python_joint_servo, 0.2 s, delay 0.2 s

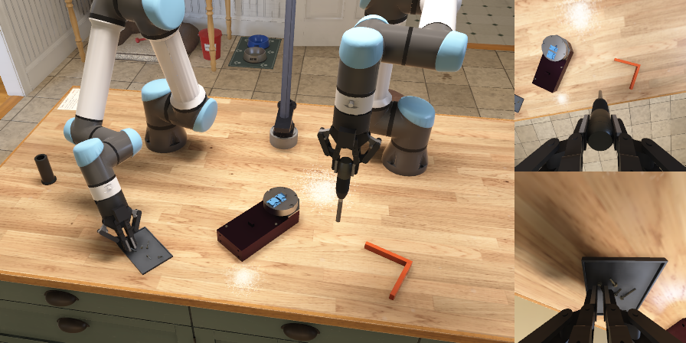R joints -19 17 131 156 68 -69, 575 -362 32, 25 32 -91, -78 63 0, 8. L joints 10 6 81 87 90 0, 564 195 365, 0 0 -100, 18 98 0, 30. Camera 1408 142 1025, -76 -13 -64, -16 99 -1
right.servo_j([-0.340, 0.303, 2.279, 2.729, 1.178, -1.199])
right.gripper.move(0.008)
left.servo_j([0.176, 0.108, 1.411, 1.517, 1.575, -0.005])
left.gripper.move(0.030)

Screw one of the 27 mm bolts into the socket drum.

right.servo_j([-0.340, 0.310, 2.282, 2.740, 1.178, -1.198])
right.gripper.move(0.009)
left.servo_j([0.176, 0.109, 1.409, 1.515, 1.575, -0.005])
left.gripper.move(0.000)
